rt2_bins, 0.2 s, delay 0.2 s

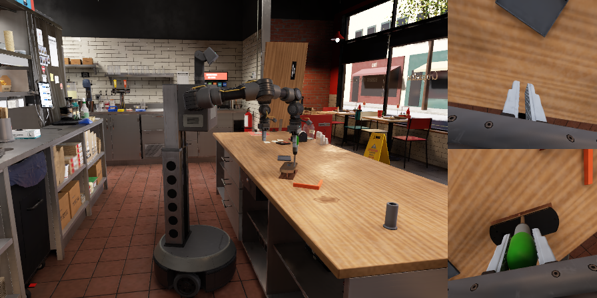R 634 -91 946, 4 -1 -100, -32 -95 0, 35. L 451 298 912, 1 0 -100, 26 -97 0, 11. Base. Camera 447 -1906 1272, -13 97 -19, 99 13 0

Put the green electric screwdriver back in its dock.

0 128 128 133 128 128 133 255 128 128 128 128 128 128 229 128 128 128
